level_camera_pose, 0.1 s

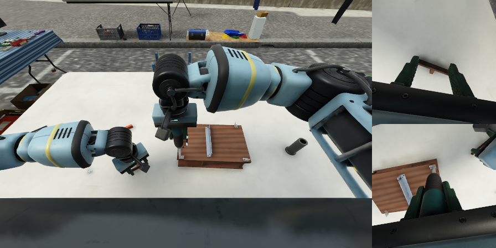R -26 359 238, 1 100 1, -100 1 0, 32. L -198 553 204, 0 100 0, -77 0 -64, 56. Base. Camera 610, 0 78 62, 100 0 0
R493590309501600501400501500032 L451638301500600500423500436056 B500500500

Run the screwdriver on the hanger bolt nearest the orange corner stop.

R493591309501600501400501500000
